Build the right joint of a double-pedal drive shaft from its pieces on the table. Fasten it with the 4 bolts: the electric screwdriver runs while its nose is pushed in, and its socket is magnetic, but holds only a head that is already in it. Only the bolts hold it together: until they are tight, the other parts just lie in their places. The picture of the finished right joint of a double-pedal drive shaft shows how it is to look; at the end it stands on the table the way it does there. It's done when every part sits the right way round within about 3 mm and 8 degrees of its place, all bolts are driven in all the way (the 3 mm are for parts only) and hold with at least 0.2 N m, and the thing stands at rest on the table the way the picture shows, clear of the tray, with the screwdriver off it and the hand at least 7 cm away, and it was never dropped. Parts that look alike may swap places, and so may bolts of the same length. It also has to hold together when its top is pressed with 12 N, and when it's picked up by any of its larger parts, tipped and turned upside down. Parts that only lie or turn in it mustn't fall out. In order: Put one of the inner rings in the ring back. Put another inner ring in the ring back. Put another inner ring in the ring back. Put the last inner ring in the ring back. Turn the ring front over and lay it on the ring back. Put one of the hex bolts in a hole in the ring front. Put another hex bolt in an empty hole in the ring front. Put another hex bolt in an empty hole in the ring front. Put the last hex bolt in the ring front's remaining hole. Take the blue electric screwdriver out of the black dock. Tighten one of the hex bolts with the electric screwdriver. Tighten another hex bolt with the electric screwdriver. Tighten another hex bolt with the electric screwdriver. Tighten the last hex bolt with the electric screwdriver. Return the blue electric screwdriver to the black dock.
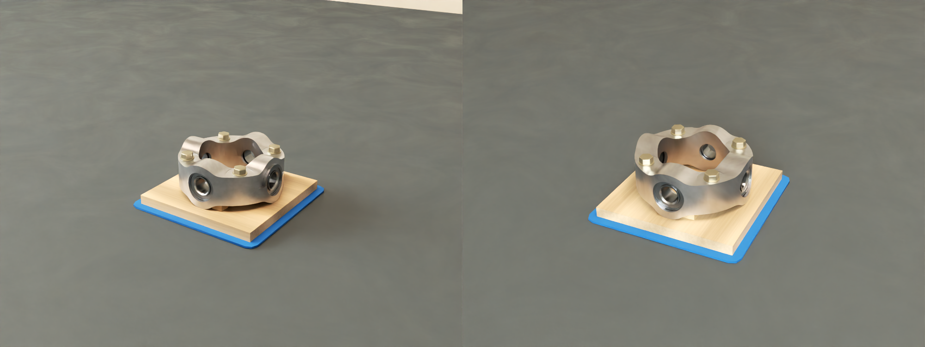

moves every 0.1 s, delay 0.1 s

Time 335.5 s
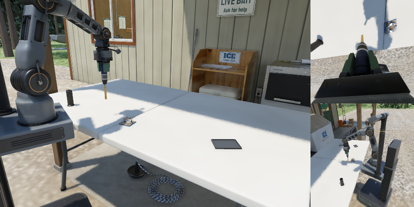C519 R433551542499600500580501439033e388469477

R544510472499514499500
R544513472500514499500
R544515471500513500500
R543517472500512500500
R537516477499511500500
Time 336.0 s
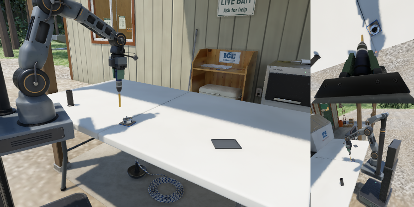C519 R458559525499600500561501421033e399472477

R525514486500508499500
R514511493500504499500
R506506498
R503502500
hold
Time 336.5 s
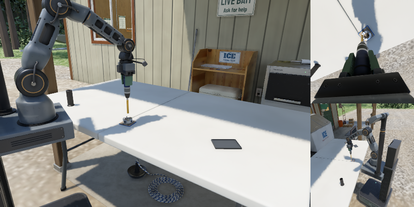C519 R465564521500600500555500416033e404474478

hold
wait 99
R499500499
R497501498
R496503497
R496505497
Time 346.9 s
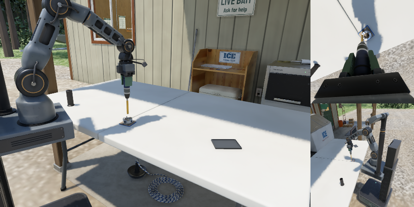C519 R464565521500600500555500416033e404474478

R497505498
R499503499
R499501500
hold
hold
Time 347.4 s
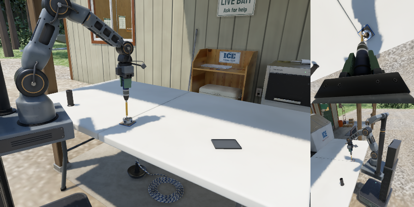C519 R463567520500600500555500416033e404474478

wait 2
R500500499
R500503499
R500505499
R500506500
R500506500
hold
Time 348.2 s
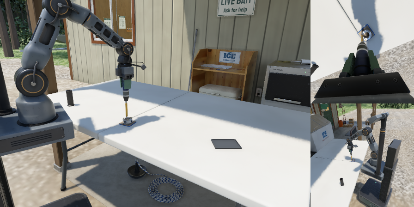C519 R463568520499600500555501416033e405474478

hold
R501504499
hold
R500504500
R500504500
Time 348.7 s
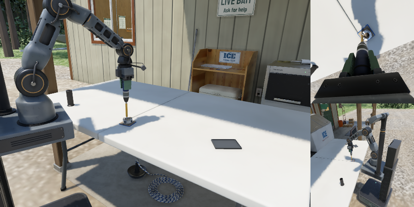C519 R463569520499600500555501416033e405474478

hold
R500504500
R500505500
hold
hold
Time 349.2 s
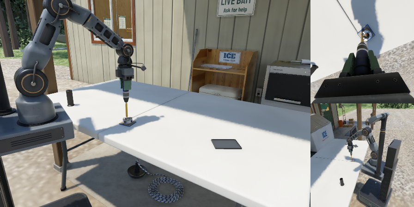C519 R463569520499600500555500416033e405475479

hold
R500504500
R500505500
hold
hold
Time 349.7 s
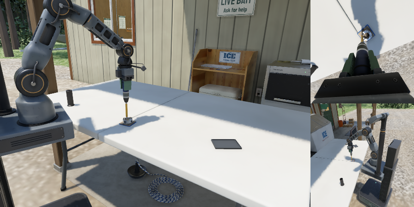C519 R463570520499600500555500416033e405475479

hold
hold
R500505500
hold
hold
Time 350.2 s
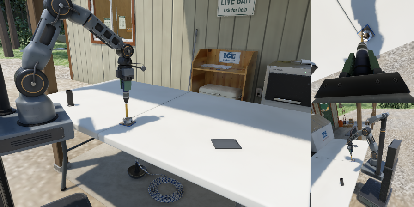C519 R463570520499600500555500416033e405475479

hold
hold
hold
hold
R500505500
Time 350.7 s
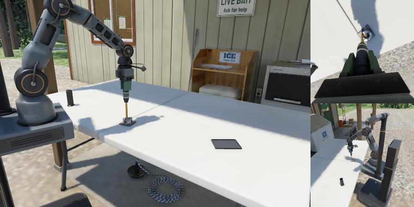C519 R463570520499600500555500416033e405475479

hold
hold
hold
hold
R500505500
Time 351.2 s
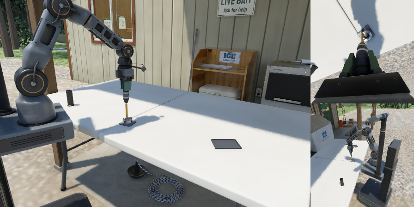C519 R463570520499600500555500416033e405475479

hold
hold
hold
hold
R500505500
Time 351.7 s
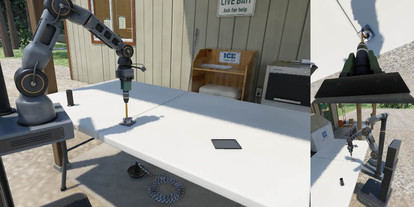C519 R463570520499600500555500416033e405475479

hold
hold
hold
R500505500
hold
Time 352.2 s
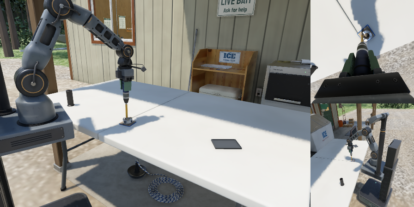C519 R463571520499600500555500416033e405475479

hold
hold
hold
hold
hold
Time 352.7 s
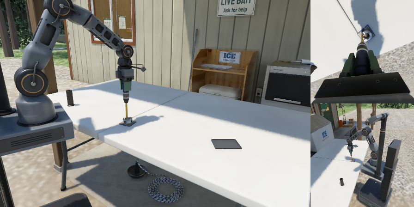C519 R463571520500600500555500417033e405475479

hold
hold
R500503500
R500501499
R501499498502500501500
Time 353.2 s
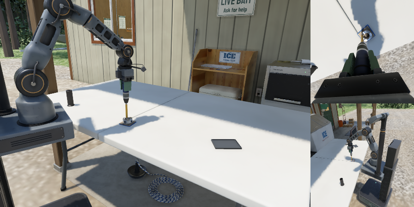C519 R463570520499600500555500416033e405475479

R503499493505500502500
R505500485510501504500
R507503480514501505500
R507505478515500505500
R507505479514500505500
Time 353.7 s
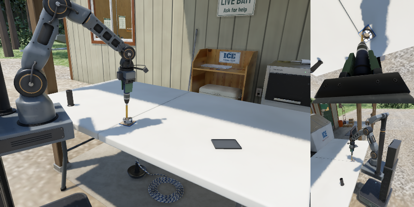C519 R466570513493598520554520418033e406474473

R507506479514500505500
R506506481513500504500
R504504486510500503500
R502498493
R501489497498500500500
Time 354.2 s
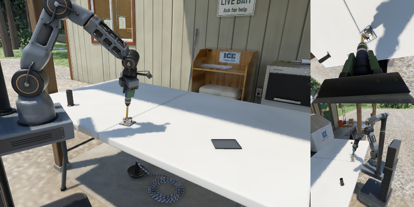C519 R468572505487591538552539424033e410475468

R499484501493500498500
R497484505488500496500
R497487508486500495500
R497490509485500495500
R498493509486500495500
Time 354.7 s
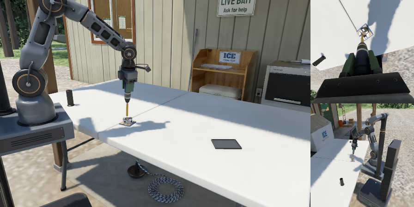C519 R467566507493598518554519418033e404472470

R497496509486500495500
R498499507488500496500
R498502504492500497500
R499503501496500499500
hold
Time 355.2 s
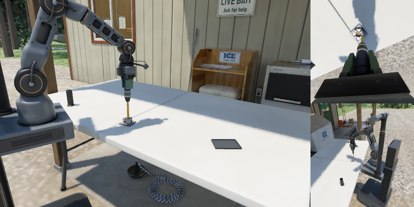C519 R467566510499600500555501416033e403473474

hold
hold
R500499500
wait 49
R500500500
R500502500
R501503500
R501503500
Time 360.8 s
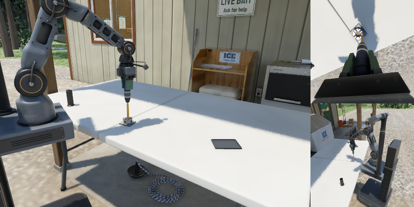C519 R467566510499600500555501416033e404473474

R500503500
R499504499
R500504500
R500505500
hold
